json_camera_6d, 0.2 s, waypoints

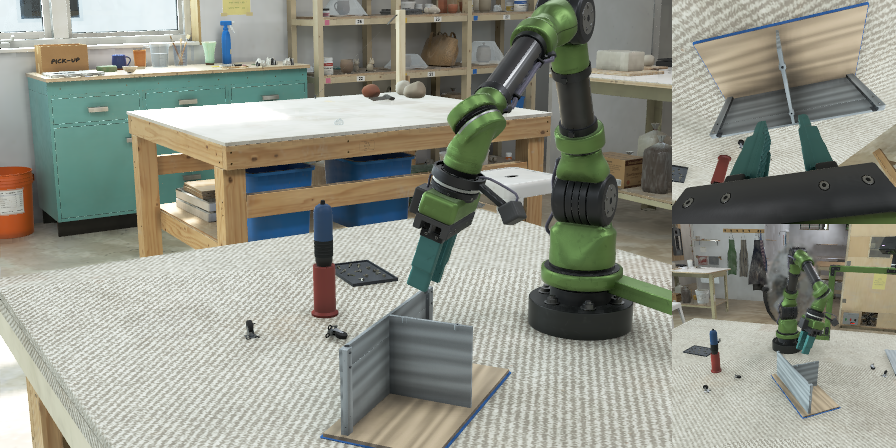R 120 68 1277, -26 90 36, -46 21 -86, 36. Camera 540, -2 -97 -23
{"arm": {"position": [0.120, 0.068, 1.277], "rotation": [0.853, 0.383, -0.355, -0.455, 0.212, -0.865], "gripper": 0.036}}

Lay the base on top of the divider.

{"arm": {"position": [0.127, 0.075, 1.264], "rotation": [0.882, 0.377, -0.282, -0.386, 0.236, -0.892], "gripper": 0.036}}
